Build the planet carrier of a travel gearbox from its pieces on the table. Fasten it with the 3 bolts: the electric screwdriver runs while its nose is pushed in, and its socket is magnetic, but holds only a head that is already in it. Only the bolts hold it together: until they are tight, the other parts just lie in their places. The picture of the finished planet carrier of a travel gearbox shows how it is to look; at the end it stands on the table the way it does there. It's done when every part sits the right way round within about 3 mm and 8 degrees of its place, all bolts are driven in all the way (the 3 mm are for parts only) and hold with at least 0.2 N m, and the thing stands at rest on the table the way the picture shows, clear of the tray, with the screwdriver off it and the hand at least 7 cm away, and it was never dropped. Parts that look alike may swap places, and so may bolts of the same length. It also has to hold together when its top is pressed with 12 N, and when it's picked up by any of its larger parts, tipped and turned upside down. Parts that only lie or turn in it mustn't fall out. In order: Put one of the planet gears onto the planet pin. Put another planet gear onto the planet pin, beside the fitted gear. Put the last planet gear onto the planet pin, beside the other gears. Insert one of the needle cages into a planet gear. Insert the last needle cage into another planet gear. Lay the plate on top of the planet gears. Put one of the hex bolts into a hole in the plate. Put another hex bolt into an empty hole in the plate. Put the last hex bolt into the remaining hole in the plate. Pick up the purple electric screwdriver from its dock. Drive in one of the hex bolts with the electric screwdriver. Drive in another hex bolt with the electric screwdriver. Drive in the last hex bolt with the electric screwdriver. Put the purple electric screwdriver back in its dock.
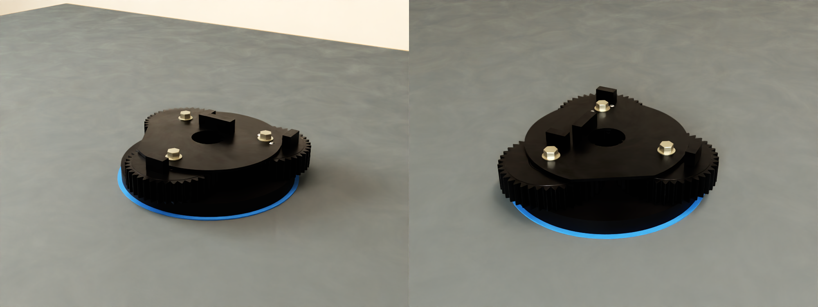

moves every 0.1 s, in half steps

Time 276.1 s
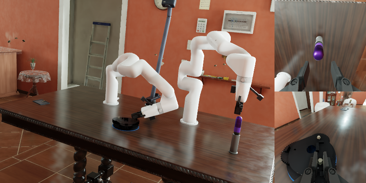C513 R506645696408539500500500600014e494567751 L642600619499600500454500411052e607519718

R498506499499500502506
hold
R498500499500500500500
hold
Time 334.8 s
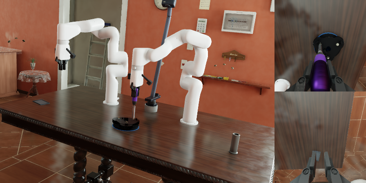C513 R378582738501600499449500414020e446520821 L505608697500600500453500412032e601518733

L503512503
L502514501
L501514498
L501514496
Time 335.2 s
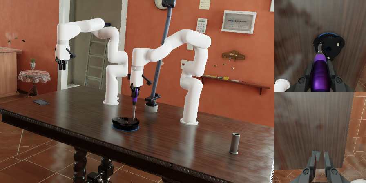C513 R378582738501600499449500414020e446520821 L504609697500600500453500412032e601518733

L504514498
L506514499
L507514501
L509514502
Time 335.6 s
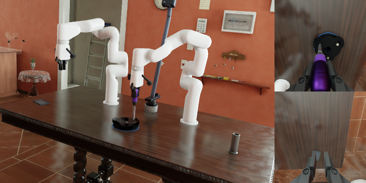C513 R378583738501600499449500414020e446520821 L505609697499600500453499412032e601518733

L506512505
L503512505
L502514504
L504514501
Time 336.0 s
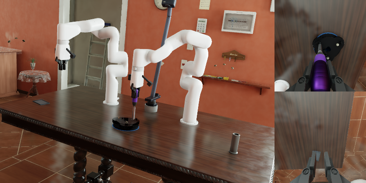C513 R378582738501600499449500414020e446520821 L505610697499600499453498412032e602518733

L504514501
L504514501
L504516501
hold
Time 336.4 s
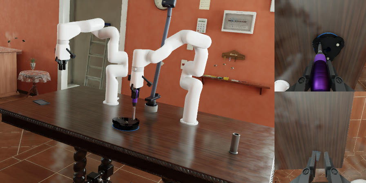C513 R378582738501600499449500414020e446520821 L505610697499600499453499412032e601518733

hold
L506516502
hold
hold
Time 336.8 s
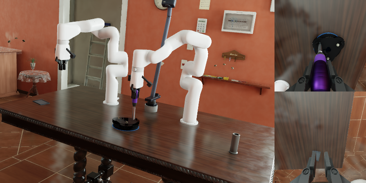C513 R378582738501600499449500414020e446520821 L505611697499600499453499412032e601518733

hold
L504516501
hold
hold
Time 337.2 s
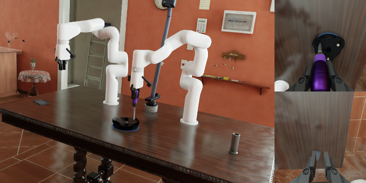C513 R378582738501600499449500414020e446520821 L505611697499600499453499412032e601518733

L506516502
hold
hold
hold
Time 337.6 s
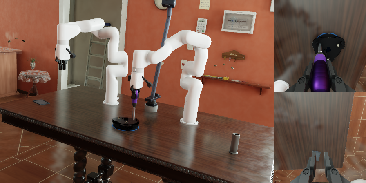C513 R378582738501600499449500414020e446520821 L505612697499600499453499412032e601518733

hold
hold
hold
hold
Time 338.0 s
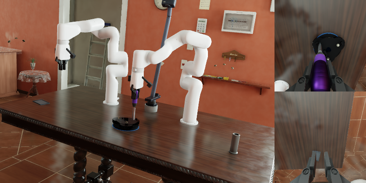C513 R378582738501600499449500414020e446520821 L505612697499600499453499412032e601518733

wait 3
L504504501
L504494501
L504486501
L504476501
